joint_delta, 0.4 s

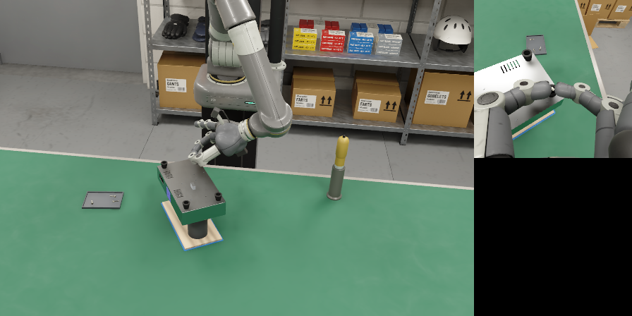R joints 2 36 30 119 -95 104 -142, 470 -49 169, -5 -85 -53, -100 5 1, 3, tips 0 -14 158, 30 118 163, 0 12 160, -30 119 162. Torso joints 706. Base. Camera 1739 199 1031, -82 -8 -56, -11 99 3

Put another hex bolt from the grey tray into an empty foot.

R500495500500502502495508t500496500i500506495m500504500r500504497 B500500500
